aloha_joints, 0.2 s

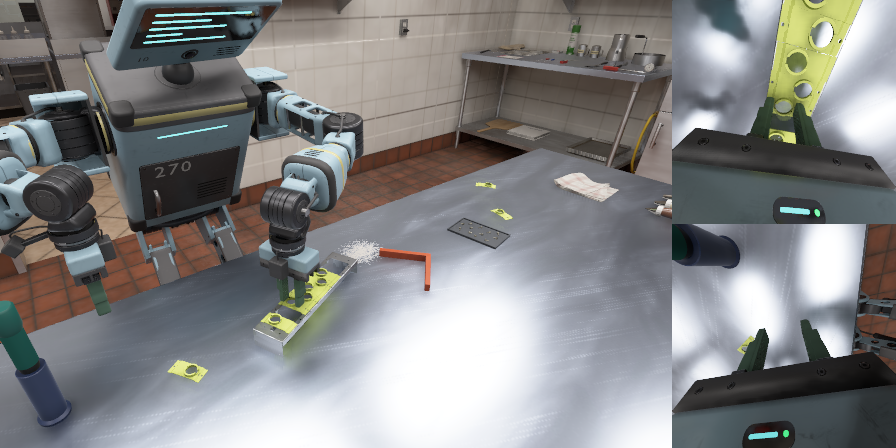R joints 126 63 -94 118 -87 89 -35, 450 -299 132, 0 0 -100, -100 0 0, 46. L joints 118 9 -97 72 90 -82 -3, 572 19 59, 0 0 -100, 92 40 0, 28. Torso joints 355. Base. Camera 1145 -293 601, -70 52 -49, 60 80 0
[2.061, 0.162, -1.687, 1.258, 1.564, -1.437, -0.057, 0.26, 2.205, 1.100, -1.645, 2.060, -1.521, 1.562, -0.610, 0.42, 0.355, 0.000, 0.000, 0.000]

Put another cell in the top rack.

[2.073, 0.165, -1.677, 1.263, 1.571, -1.452, -0.056, 0.30, 2.205, 1.100, -1.645, 2.060, -1.522, 1.562, -0.610, 0.42, 0.355, 0.000, 0.000, 0.000]
